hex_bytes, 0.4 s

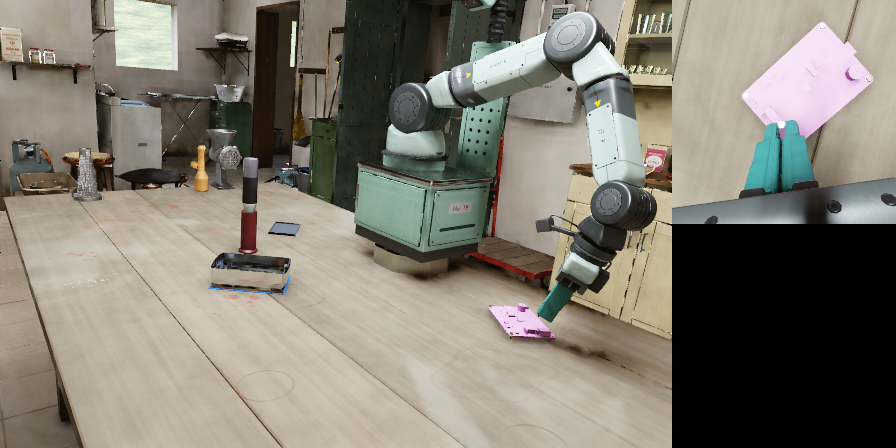R 412 364 830, -30 94 17, 49 0 87, 6. Camera 420, 2 27 96, 100 -8 0

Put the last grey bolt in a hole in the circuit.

67881289D82C8617D0F6C
